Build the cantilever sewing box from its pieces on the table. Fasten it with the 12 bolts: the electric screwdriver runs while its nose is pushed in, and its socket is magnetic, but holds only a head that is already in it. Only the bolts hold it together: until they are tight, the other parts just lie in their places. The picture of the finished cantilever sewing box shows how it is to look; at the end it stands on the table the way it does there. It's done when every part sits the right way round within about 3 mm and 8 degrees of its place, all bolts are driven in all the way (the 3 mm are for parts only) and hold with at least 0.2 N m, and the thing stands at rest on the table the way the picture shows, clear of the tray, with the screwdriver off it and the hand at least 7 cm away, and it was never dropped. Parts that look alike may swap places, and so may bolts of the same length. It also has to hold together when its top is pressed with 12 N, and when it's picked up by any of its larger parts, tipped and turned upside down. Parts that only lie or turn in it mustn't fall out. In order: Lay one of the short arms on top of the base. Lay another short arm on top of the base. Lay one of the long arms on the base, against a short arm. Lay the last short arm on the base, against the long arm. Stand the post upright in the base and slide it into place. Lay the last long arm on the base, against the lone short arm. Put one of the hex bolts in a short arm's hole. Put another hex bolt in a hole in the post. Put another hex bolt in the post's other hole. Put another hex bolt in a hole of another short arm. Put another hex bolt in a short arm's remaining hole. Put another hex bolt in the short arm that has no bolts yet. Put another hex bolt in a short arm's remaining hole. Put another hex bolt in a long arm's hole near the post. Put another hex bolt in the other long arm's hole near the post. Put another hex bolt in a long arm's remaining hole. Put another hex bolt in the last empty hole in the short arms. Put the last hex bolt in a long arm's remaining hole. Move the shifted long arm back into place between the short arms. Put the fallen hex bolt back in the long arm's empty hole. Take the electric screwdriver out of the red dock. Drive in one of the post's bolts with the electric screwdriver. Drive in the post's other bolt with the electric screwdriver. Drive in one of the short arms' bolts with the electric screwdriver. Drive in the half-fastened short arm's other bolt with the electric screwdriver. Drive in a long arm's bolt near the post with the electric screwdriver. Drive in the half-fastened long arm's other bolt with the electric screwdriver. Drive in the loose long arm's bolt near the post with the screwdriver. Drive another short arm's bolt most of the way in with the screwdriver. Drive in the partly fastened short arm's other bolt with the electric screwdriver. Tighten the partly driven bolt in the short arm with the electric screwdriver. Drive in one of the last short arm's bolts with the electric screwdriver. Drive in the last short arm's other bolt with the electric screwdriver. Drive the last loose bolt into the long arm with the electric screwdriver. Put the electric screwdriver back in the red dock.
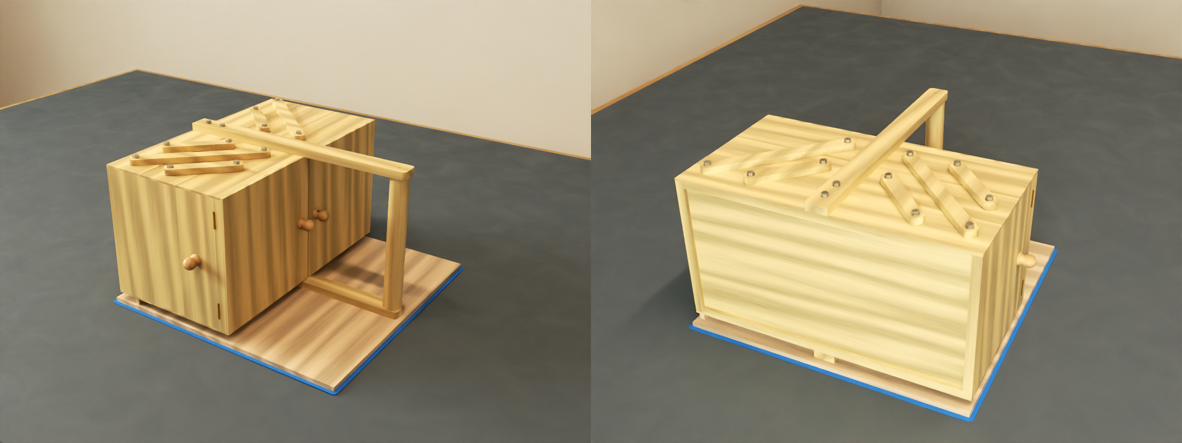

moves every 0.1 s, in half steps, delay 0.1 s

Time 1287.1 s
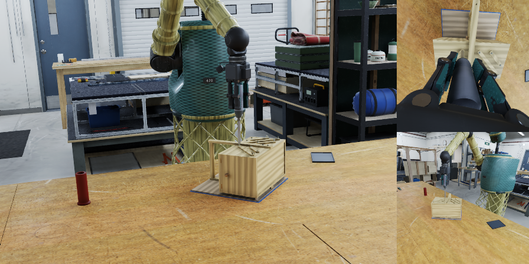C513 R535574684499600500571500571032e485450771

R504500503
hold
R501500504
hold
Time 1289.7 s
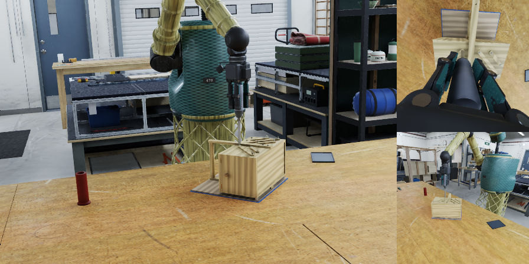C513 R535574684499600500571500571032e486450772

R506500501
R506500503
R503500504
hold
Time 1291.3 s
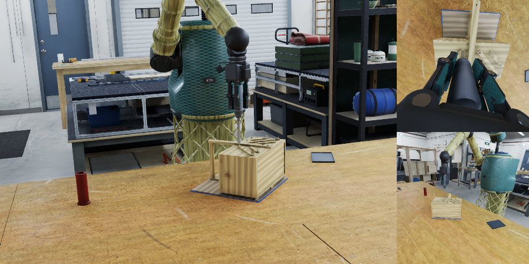C513 R535574684499600501571500571032e486450771

R505500505
hold
hold
R500502502
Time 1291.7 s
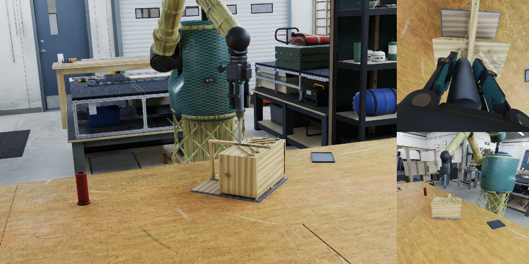C513 R536574684499600500571501571032e487450772

R498502502
hold
R498500500
hold
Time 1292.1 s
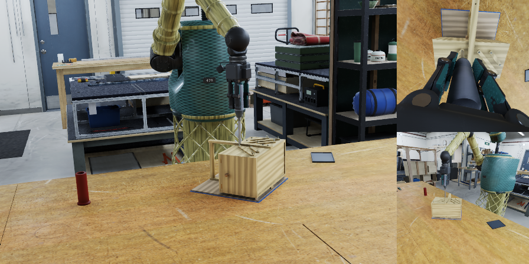C513 R536574684500600500571500571032e486450772

hold
hold
hold
hold
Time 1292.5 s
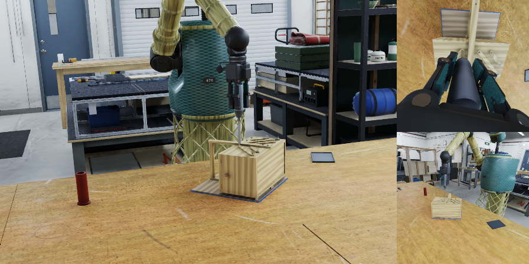C513 R535574684500600500571500571032e486450772

hold
hold
hold
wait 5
R500500498
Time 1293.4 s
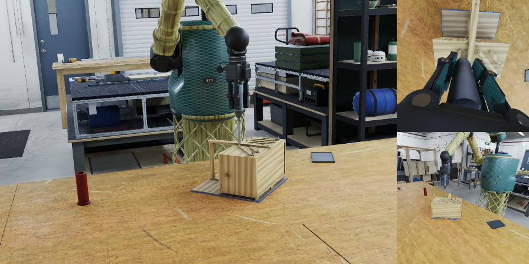C513 R535574684500600500571500571032e486450772

hold
R498500498
R496500497
R494500499
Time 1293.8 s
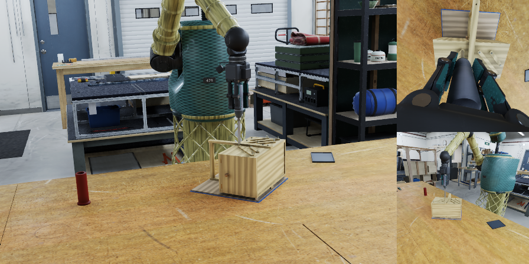C513 R535574684500600500571500571032e486450771

R497500504
hold
R503500506
R505500507
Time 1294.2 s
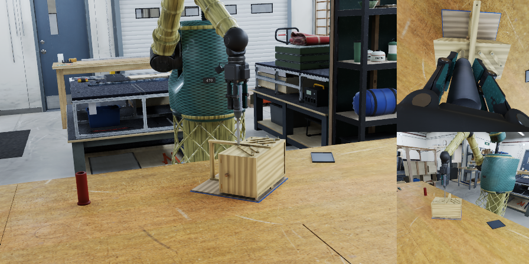C513 R535574684500600500571501571032e486450772

R507500505
R510500503
R510500501
hold
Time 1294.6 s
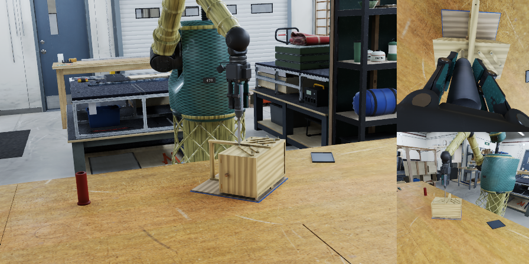C513 R536574685499600499571501571032e487449772

R502502498
R501502496
R499500494
R497500496
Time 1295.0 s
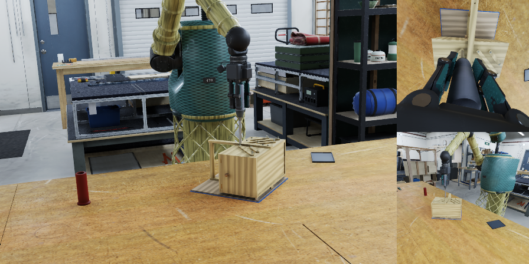C513 R536574684500600501571500571032e487450772

R494502497
R494500499
R494500501
hold
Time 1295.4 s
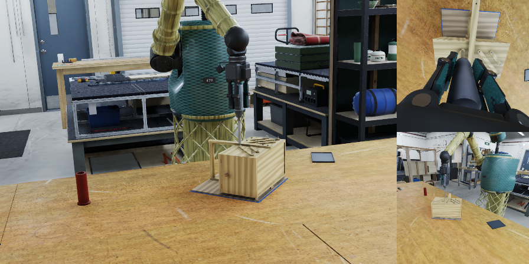C513 R535574684500600500571500571032e486450771

R499500504
hold
R502500502
R504500503
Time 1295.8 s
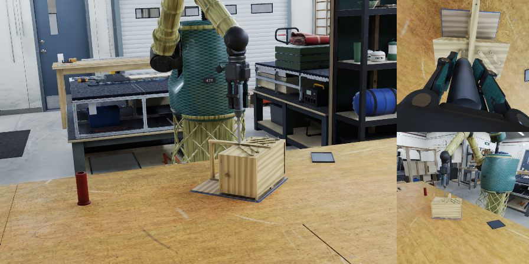C513 R535574684500600500571500571032e486449772

hold
R502500500
hold
hold
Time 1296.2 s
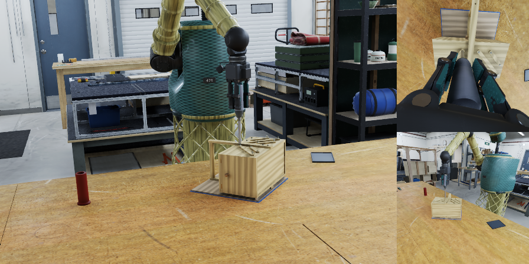C513 R536574684500600500571500571032e486450772

hold
hold
R500500500
hold
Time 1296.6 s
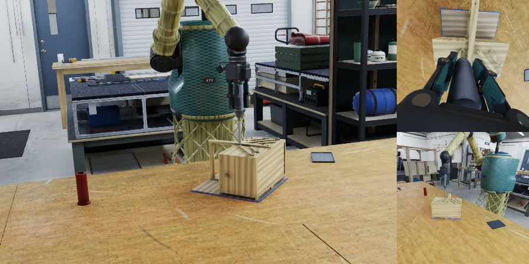C513 R536574684500600500571500571032e486450771

hold
hold
hold
hold
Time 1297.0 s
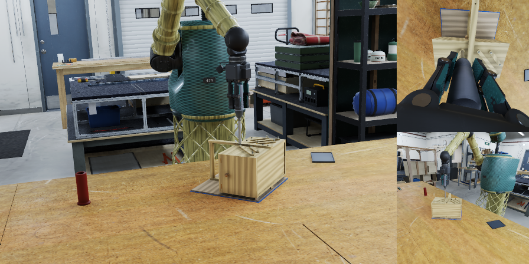C513 R536574684500600500571500571032e486450771

hold
hold
R500494500
R500488500
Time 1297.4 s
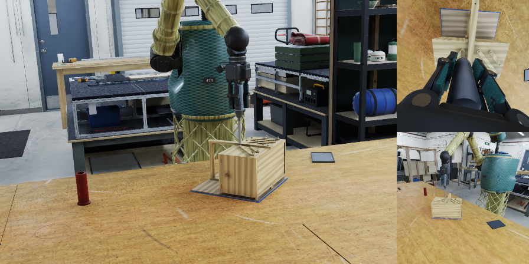C513 R536574684500600500571500571032e486450771

R500478500
R502472498
R507476493
R511484489
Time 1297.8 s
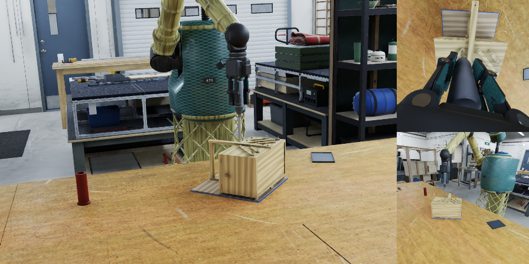C513 R536570684500600500571500571032e486448773

R514492488
R511496491
R507498495
hold
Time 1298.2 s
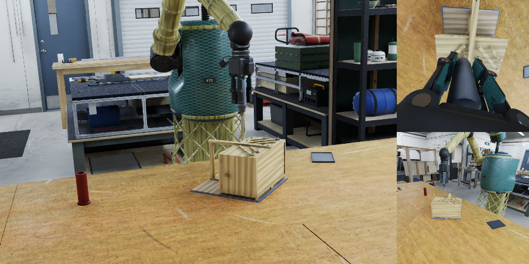C513 R538569681500600500571500571032e487450772

hold
hold
hold
hold
hold
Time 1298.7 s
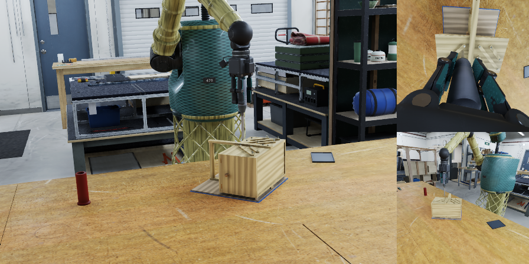C513 R538569681500600500571500571032e487450772

hold
R500498502
hold
hold
hold
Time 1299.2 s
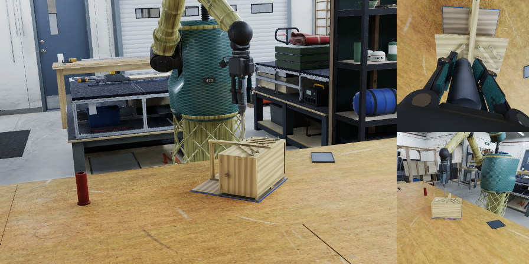C513 R538569681500600500571500571032e487450772

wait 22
R498500502
R496502503
R495506509
R494512513
R494514515
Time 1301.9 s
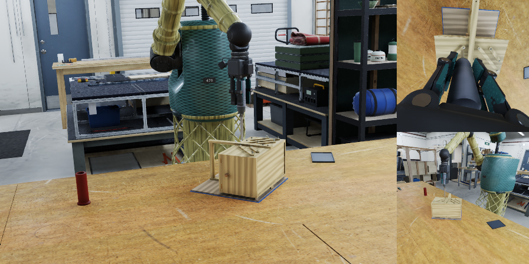C513 R537570683500600500571500571032e487450772

R494514511
R497508508
R499504504
hold
